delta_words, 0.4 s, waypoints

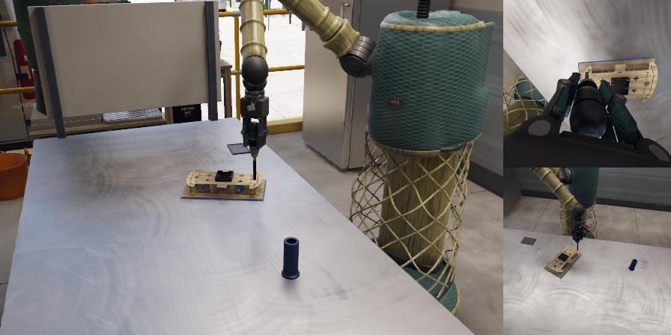R 5 541 1487, -1 100 0, -90 -1 43, 35. Base. Camera 750, 0 39 92, 100 1 0

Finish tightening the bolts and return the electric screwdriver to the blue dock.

R left 1 down 14 close 10 B500500500
